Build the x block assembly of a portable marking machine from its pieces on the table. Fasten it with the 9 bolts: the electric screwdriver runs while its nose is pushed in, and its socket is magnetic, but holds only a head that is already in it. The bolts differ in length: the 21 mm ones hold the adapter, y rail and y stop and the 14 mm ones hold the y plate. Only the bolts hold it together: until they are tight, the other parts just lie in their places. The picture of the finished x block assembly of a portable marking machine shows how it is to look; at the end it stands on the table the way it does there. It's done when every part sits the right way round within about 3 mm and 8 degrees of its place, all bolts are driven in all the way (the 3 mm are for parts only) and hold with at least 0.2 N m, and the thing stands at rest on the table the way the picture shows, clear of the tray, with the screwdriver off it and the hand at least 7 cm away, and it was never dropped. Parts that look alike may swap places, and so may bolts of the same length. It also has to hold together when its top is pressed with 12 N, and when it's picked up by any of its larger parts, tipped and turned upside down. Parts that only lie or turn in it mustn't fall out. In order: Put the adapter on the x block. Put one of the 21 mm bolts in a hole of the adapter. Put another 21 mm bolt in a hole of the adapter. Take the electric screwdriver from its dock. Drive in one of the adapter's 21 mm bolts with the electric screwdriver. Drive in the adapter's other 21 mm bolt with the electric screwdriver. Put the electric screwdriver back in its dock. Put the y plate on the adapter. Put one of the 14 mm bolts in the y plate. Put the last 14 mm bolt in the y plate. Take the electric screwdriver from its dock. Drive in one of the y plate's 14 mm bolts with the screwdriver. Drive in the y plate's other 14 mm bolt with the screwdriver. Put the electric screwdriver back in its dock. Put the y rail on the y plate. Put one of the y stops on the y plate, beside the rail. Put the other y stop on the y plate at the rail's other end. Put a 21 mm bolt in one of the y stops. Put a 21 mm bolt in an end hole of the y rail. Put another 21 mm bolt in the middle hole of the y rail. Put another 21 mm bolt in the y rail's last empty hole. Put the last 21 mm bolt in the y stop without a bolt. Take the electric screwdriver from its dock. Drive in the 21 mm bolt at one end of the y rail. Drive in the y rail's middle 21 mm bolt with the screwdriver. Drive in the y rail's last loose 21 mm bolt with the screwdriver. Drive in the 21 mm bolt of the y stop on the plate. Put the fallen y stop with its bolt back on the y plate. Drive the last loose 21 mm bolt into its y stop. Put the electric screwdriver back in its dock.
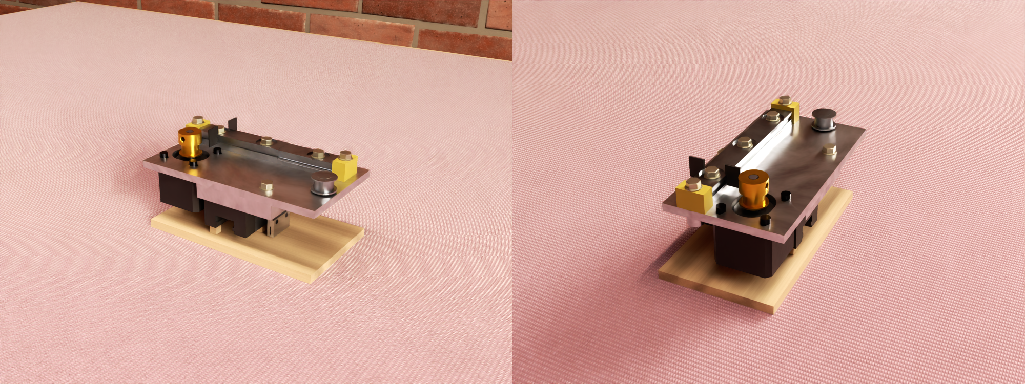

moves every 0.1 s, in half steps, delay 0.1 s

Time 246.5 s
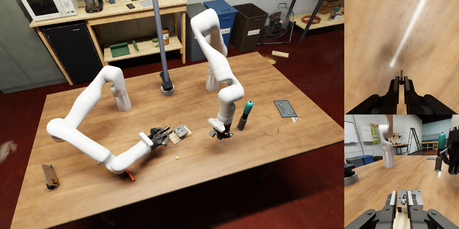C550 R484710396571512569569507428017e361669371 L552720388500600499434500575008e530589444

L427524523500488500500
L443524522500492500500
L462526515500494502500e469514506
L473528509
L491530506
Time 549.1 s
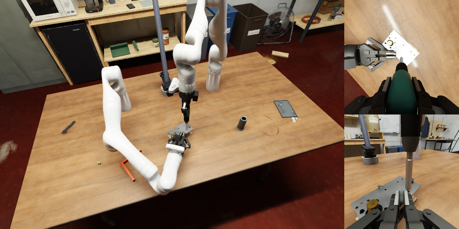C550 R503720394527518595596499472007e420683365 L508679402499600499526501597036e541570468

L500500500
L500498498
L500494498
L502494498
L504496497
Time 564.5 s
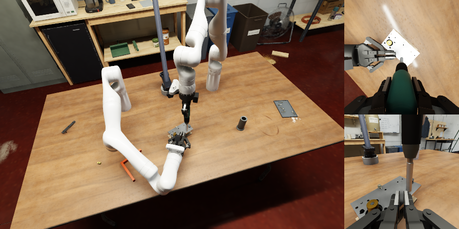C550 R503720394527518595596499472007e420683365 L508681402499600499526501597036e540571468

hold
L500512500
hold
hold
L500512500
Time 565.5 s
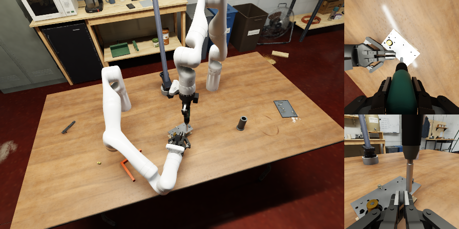C550 R503720394527518595596499472007e420683365 L508682402499600500526500597036e540571467

hold
hold
hold
L500512500
hold
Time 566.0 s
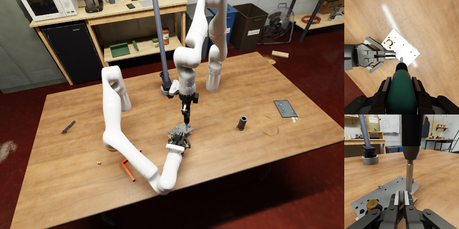C550 R503720394527518595596499472007e420683365 L508682402499600500526501597036e540571467

hold
hold
hold
hold
hold
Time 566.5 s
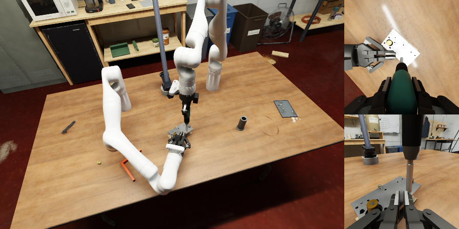C550 R503720394527518595596499472007e420683365 L508682402499600500526500597036e540571467

hold
L500512502
hold
hold
hold
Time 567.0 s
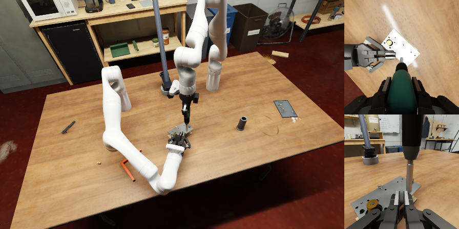C550 R503720394527518595596499472007e420683365 L508682402499600499526501597036e540571467

hold
hold
hold
hold
Le486504501
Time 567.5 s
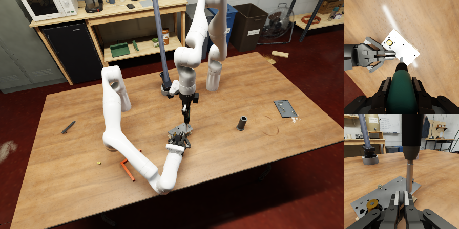C550 R503720394527518595596499472007e420683365 L508682402499600499526501597036e540571467

hold
hold
hold
hold
hold
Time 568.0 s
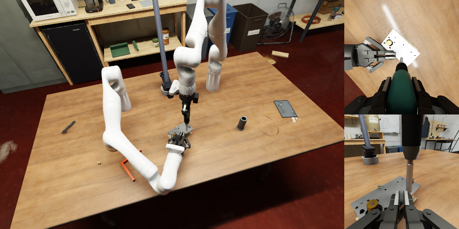C550 R503720394527518595596499472007e420683365 L508682402499600499526501597036e539571468

hold
hold
L500508500
L498502500
L500492502
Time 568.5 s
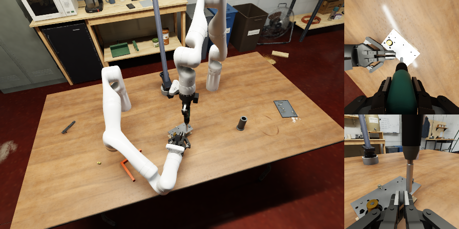C550 R503720394527518595596499472007e420683365 L508682402499600499526501597036e539571468

L501484504
L495476505
L487466506
L473470509
L466480514
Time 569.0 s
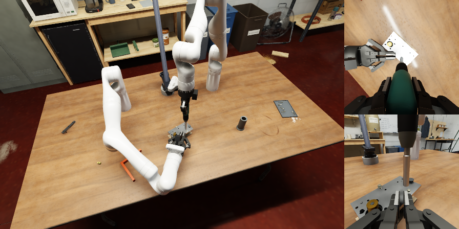C550 R503720394527518595596499472007e420683365 L507677403499600499526501597036e540570470

L455490518
L455500520
L459504522
L469502518
R500510502 L482500511
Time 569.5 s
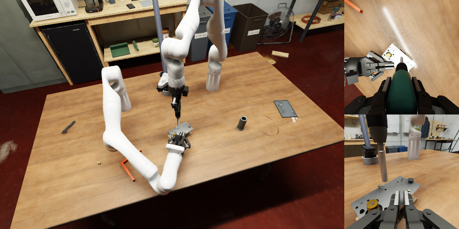C550 R503720394527518595596499472007e420683365 L496676408499600499526501597036e536570471

L491500506
L496500501
hold
hold
hold
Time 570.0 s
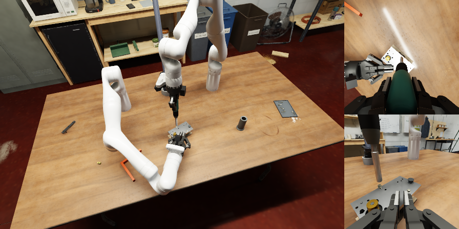C550 R503720394527518595596499472007e420683365 L494676409499600500526501597036e535570472

hold
hold
hold
hold
hold
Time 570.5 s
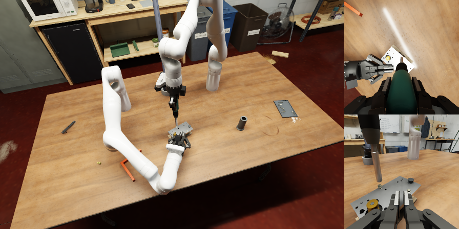C550 R503720394527518595596499472007e420683365 L494676409499600499526501597036e535570472

hold
hold
hold
hold
hold
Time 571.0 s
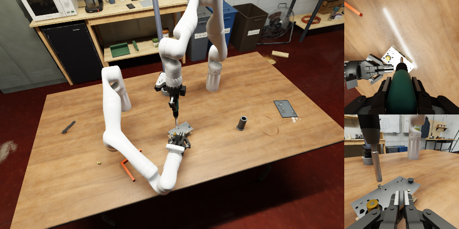C550 R503720394527518595596499472007e420683365 L494676409499600499526501597036e535570472

hold
hold
hold
hold
hold
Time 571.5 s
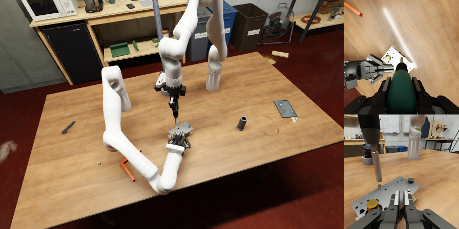C550 R503720394527518595596499472007e420683365 L494676409499600499526501597036e535570472

hold
hold
hold
hold
hold
